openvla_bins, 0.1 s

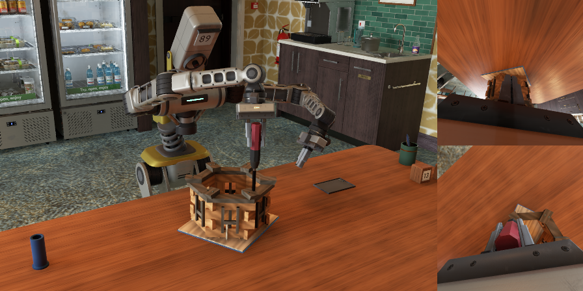R 114 -8 1432, 3 100 4, -99 3 -12, 30. L 308 71 1782, -47 88 -3, 44 20 -88, 2. Base. Camera 827, 1 -94 -34

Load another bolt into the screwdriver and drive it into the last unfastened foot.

128 128 128 128 128 128 0 119 126 122 130 117 132 1 128 128 128
